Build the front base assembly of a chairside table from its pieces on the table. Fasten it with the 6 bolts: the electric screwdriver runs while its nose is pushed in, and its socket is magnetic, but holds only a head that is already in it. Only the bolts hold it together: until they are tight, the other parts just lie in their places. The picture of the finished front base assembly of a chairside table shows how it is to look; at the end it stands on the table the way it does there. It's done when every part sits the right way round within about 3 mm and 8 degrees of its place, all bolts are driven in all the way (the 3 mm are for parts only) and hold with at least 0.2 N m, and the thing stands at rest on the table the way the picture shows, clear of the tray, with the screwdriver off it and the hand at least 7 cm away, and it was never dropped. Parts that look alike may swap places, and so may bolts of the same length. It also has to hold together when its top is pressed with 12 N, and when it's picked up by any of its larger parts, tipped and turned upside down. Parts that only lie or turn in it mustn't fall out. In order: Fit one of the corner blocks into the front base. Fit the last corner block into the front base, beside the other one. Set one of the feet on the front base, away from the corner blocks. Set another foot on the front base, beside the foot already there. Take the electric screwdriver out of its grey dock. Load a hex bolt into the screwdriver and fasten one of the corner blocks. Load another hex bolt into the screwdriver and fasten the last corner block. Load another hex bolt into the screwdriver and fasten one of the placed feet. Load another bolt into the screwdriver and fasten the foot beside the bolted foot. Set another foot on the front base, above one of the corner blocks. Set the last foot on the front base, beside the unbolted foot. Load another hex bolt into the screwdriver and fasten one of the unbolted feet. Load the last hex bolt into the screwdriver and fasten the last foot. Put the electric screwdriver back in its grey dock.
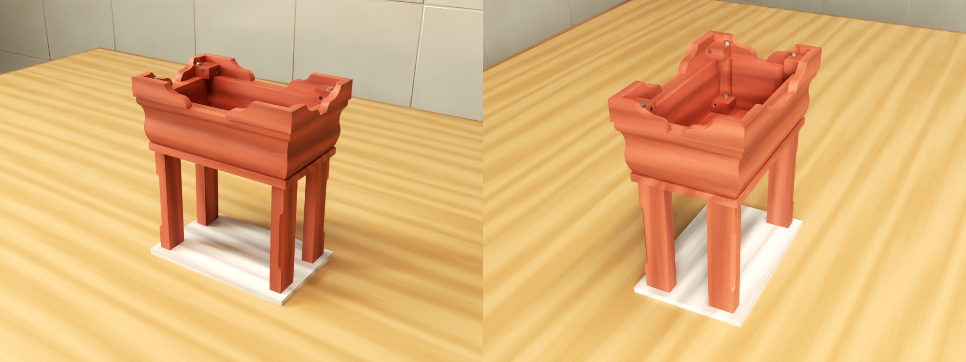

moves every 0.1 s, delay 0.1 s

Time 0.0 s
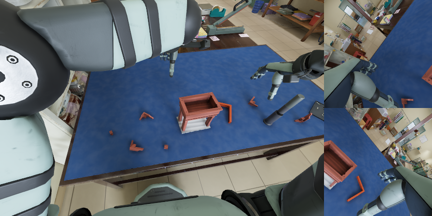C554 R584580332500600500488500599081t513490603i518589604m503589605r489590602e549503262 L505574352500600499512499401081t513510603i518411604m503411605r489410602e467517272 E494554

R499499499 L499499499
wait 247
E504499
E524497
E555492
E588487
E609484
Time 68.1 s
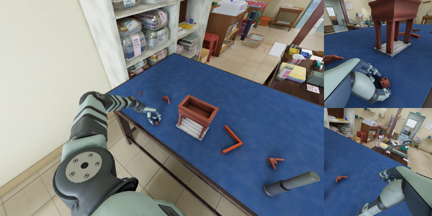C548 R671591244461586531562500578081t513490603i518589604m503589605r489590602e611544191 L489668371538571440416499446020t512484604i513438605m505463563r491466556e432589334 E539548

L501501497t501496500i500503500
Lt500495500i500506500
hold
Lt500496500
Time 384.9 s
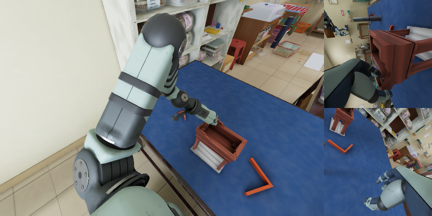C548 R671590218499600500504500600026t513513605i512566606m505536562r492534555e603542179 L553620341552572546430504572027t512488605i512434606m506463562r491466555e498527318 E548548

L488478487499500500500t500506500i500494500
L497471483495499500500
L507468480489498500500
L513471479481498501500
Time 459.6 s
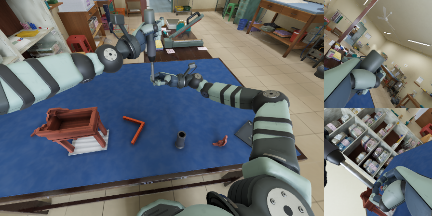C548 R489581358432484429427507568000t515533590i516543592m506537556r492535550e583574320 L503533361598488517518507402000t530445585i517470560m505470559r492474555e428530267 E477548

R501498496500514500500
R501498496500511500500
R500499498500502500500
R498500500500495500500 Lm500491486
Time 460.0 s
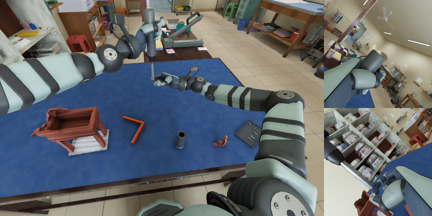C548 R489581358421484441439507579000t515533590i516543592m506537556r492535550e588571317 L503533361598489517517507402000t530445585i517470560m505470559r492474555e428530268 E477548

R498501500500494499500
R499501498 Lt498493496i501494484
R500502497500499500500
R500504497
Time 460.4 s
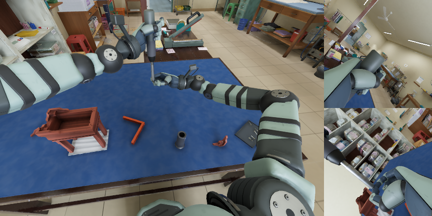C548 R489582358425484436434507575000t515533590i516543592m506537556r492535550e587572318 L503533361598488517517507402000t530445585i517470560m504470559r492474554e428530267 E477548

R500505498
R499506499
R499506499
R500505498
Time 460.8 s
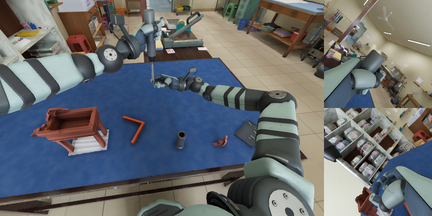C548 R489585358425484436434507575000t515532591i516543592m506537556r492535550e586573318 L503533361598488517518507402000t530445586i516470560m504470559r492474554e428530267 E477548

Rt500504498
hold
R499499498
Rt500503499 Lt499494496
Re488488507
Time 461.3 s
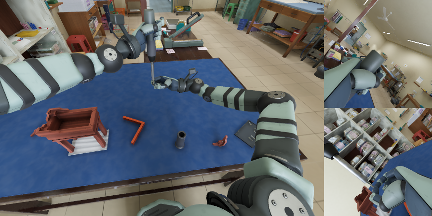C548 R489586358425484436434508575000t515534590i516542592m506537556r492535550e586573318 L503533361598488517517507402000t530445586i516470560m504470559r492474554e428530267 E477548

hold
hold
hold
Ri500497498
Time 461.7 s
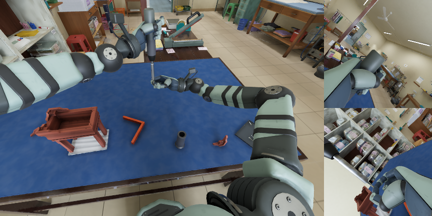C548 R489585358425484436434507575000t515534590i516543592m506537556r492535550e583569320 L503533361598488517517507402000t530445586i516470560m504470559r492474554e428530267 E477548

Lt498494496
hold
hold
hold
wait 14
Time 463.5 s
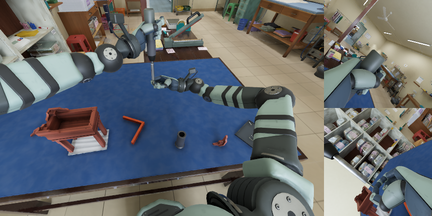C548 R489585358425484436434507575000t515534590i516543592m506537556r492535550e583570320 L503533361598488517517507402000t530445586i516470560m504470559r492474554e428530267 E477548

hold
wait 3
Lm501491486
hold
hold
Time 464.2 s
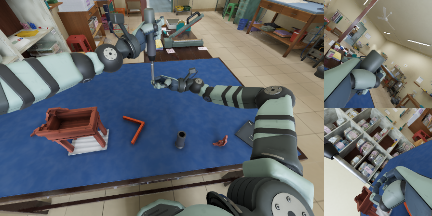C548 R489585358425484436434507575000t515534590i516543592m506537556r492535550e583570320 L503533361598488517517507402000t530445586i516470560m505470559r492474554e428530267 E477548

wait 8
Lm500491486
hold
Lt499495497r499489490
hold
Li502493485
hold
Lr499489489
hold
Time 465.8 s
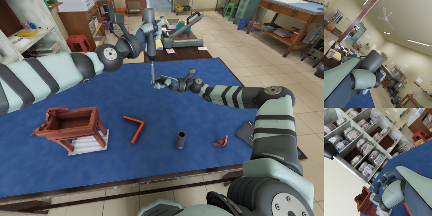C548 R489585358425484436434507575000t515534590i516543592m506537556r492535550e583570320 L503533361598488517517507402000t530445586i517470560m505470559r492474555e428530267 E477548

hold
hold
hold
hold
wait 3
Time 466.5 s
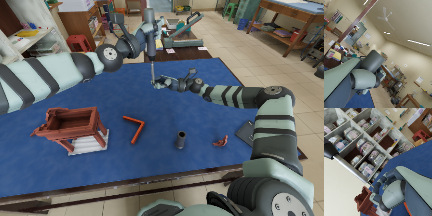C548 R489585358425484436434507575000t515534590i516543592m506537556r492535550e583570320 L503533361598488517517507402000t530445586i517470560m505470559r492474555e428530267 E477548

hold
Li501494484
Lt498494496
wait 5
Lr499489488
hold
hold
hold
hold
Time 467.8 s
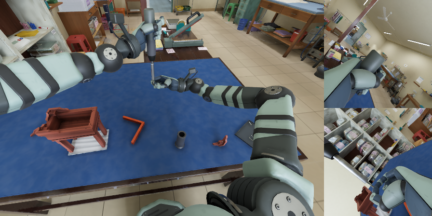C548 R489585358425484436434507575000t515534590i516543592m506537556r492535550e583570320 L503533361598488517517507402000t530445585i517470560m505470559r492474554e428530267 E477548

R500499499 Lm500491486
R503501501 L499495498r499489489
R506504503 L498489498
R509508507500500499500 L493484496i501493485
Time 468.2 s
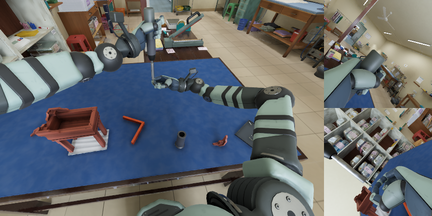C548 R490586359425484436434507575000t515534590i516543592m506537556r492535550e583570320 L503532361598488517517507402000t530445585i517470560m504470559r492474554e428530267 E477548

R510512510500499498500 L486481493500499501500
R501514505499497494500 L475481490500497501500
R489515496498494489500 L466483488500496500500
R479513488497493486500 L461488485500495500500
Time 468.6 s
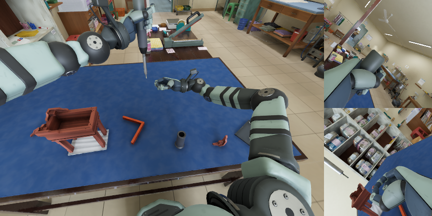C548 R491592362426488433432513572000t515534590i516543592m506537556r492535550e581573321 L494524358597489520520507402000t530445585i516470560m504470559r492474554e425526262 E477548

R474512484497493484500 L459494484500494501500
R472512481497492484500 L459498484501494501500
R471512480497492484500 L458500485501494500500
R469513480496492483500 L459504487500493500500
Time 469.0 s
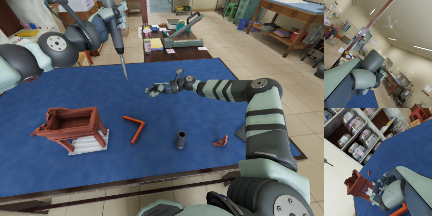C548 R481599355434501425429532563000t515534590i516543592m506537556r492535550e574565324 L477522353595488528529508405000t530445585i516470560m504470559r492474554e415523252 E477548

R466513479496492483500 L460507487500493500500
R464512477497492483500 L460511487500493500500
R461512477497492484500 L460513486500494501500
R459513476497492484500 L461516487500494501500
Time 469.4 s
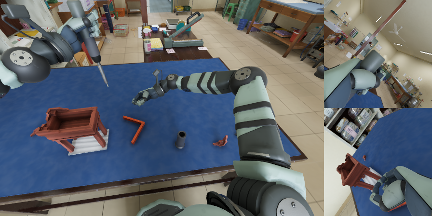C548 R466605346446513417433553552000t515534590i516543592m506537556r492535550e560558326 L459527348591488539540508409000t530445585i516470560m504470559r492474554e405524242 E477548

R458515475497493484500 L462519488500494500500
R459516478498494487500 L466521488500495500500
R463517482498495491500 L469523489500496500500
R472514488499497494500 L474524491500496501500
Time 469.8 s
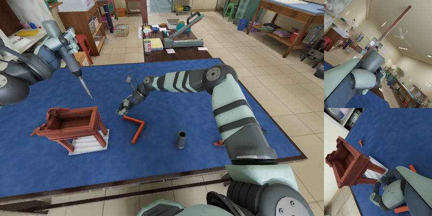C548 R448612336458519411441569543000t515534590i516543592m506537556r492535550e541556327 L443536343588487546547507412000t530445585i516470560m504470559r492474554e397529234 E477548

R481511494 L480525493
R491506497 L488525495500499501500
R498502498500500500500 L494525497
L498523498
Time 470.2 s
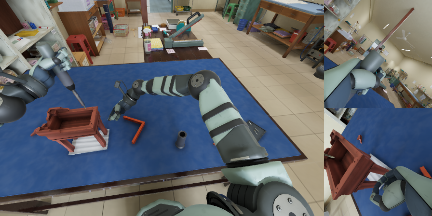C548 R441617333461520410443571541000t515534590i516543592m506537556r492535550e531561326 L434548340586488549550508414000t530445585i516470560m504470559r492474554e391535232 E477548

L500521498
L501518498
L501515499
L502512499
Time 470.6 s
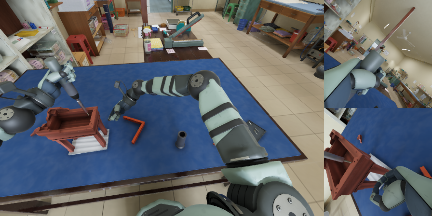C548 R441617333461520410444572541000t515534590i516543592m506537556r492535550e530561326 L433557340586487549550508414000t530445585i516470560m504470559r492474554e389540234 E477548

L502509499
L502504499
hold
Lr499489490
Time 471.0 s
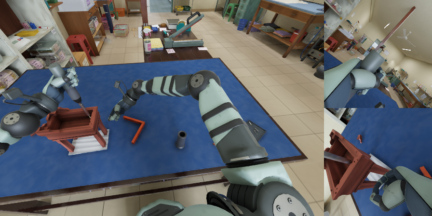C548 R441617333461520410444572541000t515534590i516543592m506537556r492535550e530561326 L433560340586487549550508414000t530445585i516470560m504470559r492474554e388542236 E477548

hold
hold
hold
hold
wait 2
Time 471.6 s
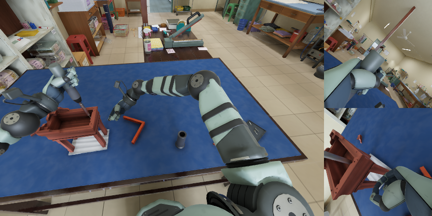C548 R441617333461520410443572541000t515534590i516543592m506537556r492535550e530561326 L433560340586487549550508414000t530445585i516470560m504470559r492474555e388542236 E477548

hold
hold
hold
Li502494485r500489489
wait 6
Lr499489489
hold
hold
hold
Lm501491487
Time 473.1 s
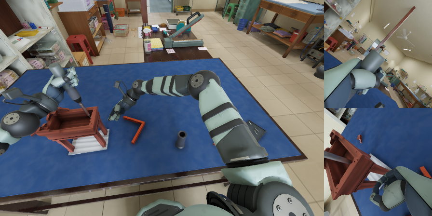C548 R441617333461520410443572541000t515534590i516543592m506537556r492535550e530561326 L433560340586487549550508414000t530445585i517470560m504470559r493474554e388542236 E477548

hold
Li501493485
Lr498489489
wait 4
Lm500492486
hold
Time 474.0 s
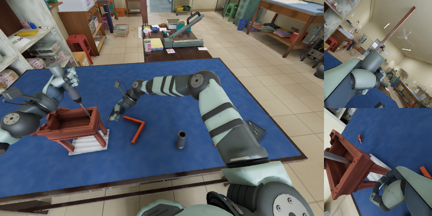C548 R441617333461520410443572541000t515534590i516543592m506537556r492535550e530561326 L433560340586487549550508414000t530445585i517470560m505470559r492474554e388542236 E477548

hold
Lr500489489
L502499500
L504500502
L505501504
L506501504
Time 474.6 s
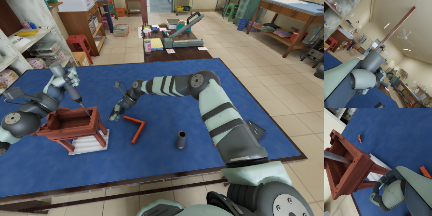C548 R441617333461520410444572541000t515534590i516543592m506537556r492535550e530561326 L434561341586487549550508414000t530445585i517470560m505470559r493474554e389542237 E477548

L506501504
L505501503
L503501501
L502501500500500500500
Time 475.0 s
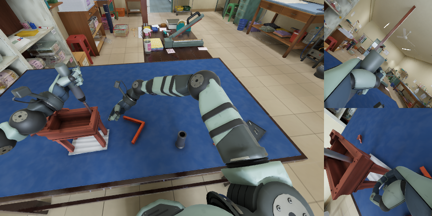C548 R441617333461520410443572541000t515534590i516543592m506537556r492535550e530561326 L436562343586487549550508414000t530445585i517470560m505470559r493474554e389542239 E477548

L502501499
hold
Lr499489489
Lm500492486
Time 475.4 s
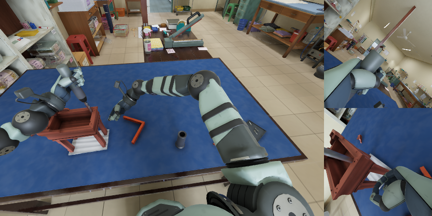C548 R441617333461520410443572541000t515534590i516543592m506537556r492535550e530561326 L436563343586487549550508414000t530445586i517470560m505470559r493474554e389543240 E477548

Lt499494497
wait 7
Lt498494495
Lr498489490
hold
hold
hold
Lt499495497r499489489
hold
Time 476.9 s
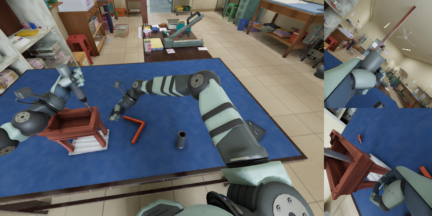C548 R441617333461520410443572541000t515534590i516543592m506537556r492535550e530561326 L436562343586487549550508414000t530445585i517470560m504470559r492474554e389543240 E477548

hold
hold
Lr500489489
hold
Lt498495497
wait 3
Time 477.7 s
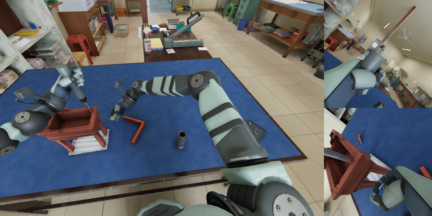C548 R441617333461520410443572541000t515534590i516543592m506537556r492535550e530561326 L436562343586487549550508414000t530445585i517470560m505470559r493474554e389543240 E477548

hold
L502499499
hold
L501500499t499495498
L501500499
hold
L502499499
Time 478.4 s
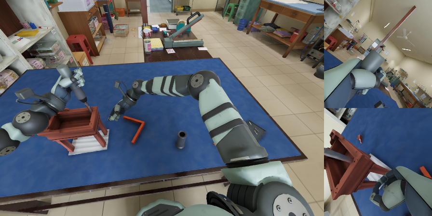C548 R441617333461520410443572541000t515534590i516543592m506537556r492535550e530561326 L436563343586487549550508414000t530445586i517470560m505470559r493474554e389543240 E477548

L502500499
hold
L501500499t498494496
hold
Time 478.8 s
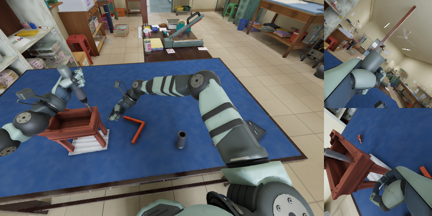C548 R441617333461520410443572541000t515534590i516543592m506537556r492535550e530561326 L436563343586487549550508414000t530446587i517470560m505470559r493474554e389543240 E477548

L501500499r499489490
hold
L501500499
hold
